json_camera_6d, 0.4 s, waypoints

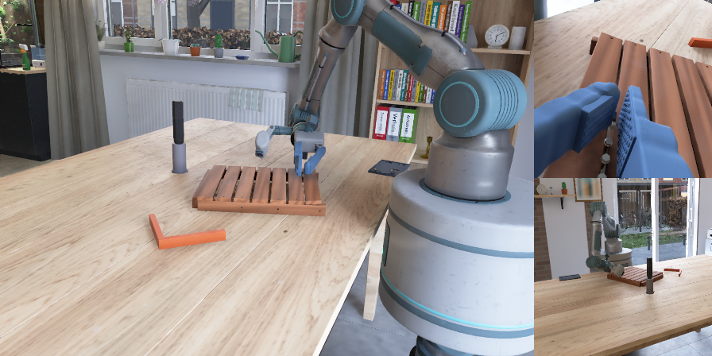R 90 -23 1161, -8 64 -76, -100 -6 6, 6. Base. Camera 405, 3 -95 -32
{"arm": {"position": [0.090, -0.023, 1.161], "rotation": [0.009, -0.763, -0.646, -0.997, -0.059, 0.056], "gripper": 0.006}, "base": [0.000, 0.000, 0.000]}

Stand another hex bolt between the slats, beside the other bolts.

{"arm": {"position": [0.091, -0.017, 1.163], "rotation": [0.010, -0.761, -0.648, -0.997, -0.060, 0.055], "gripper": 0.008}, "base": [0.000, 0.000, 0.000]}
